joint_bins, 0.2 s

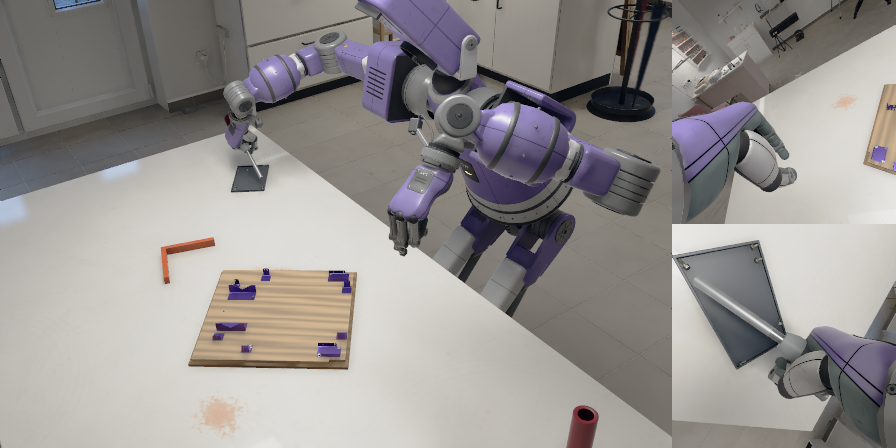R joints -47 86 63 87 62 -80 4, 295 -650 63, -70 -30 -64, 71 -35 -61, 0, tips 35 64 102, 20 40 65, 5 40 64, -10 38 58. L joints 156 77 -94 120 80 -90 55, 471 331 319, 0 0 -100, -97 -25 0, 5, tips 15 -32 124, 15 -62 125, 7 -44 74, -10 -41 66. Torso joints 347. Base. Camera 1052 1084 983, -43 -72 -55, -84 54 -6

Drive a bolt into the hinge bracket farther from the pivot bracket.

128 123 125 134 128 126 150 0 128 128 128 128 128 128 128 128 128 128 128 128 128 128 128 128 128 128 128 14 128 128 128 128 128 128 128 128 128 128 128 128 128 128 128 128
